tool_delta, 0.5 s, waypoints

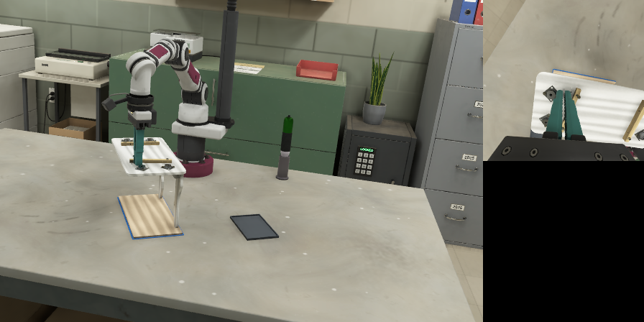R -230 462 1311, 0 100 1, -44 -1 90, 4. Camera 669, 3 32 95, 100 -9 0

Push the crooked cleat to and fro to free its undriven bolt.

R500499487500500502503
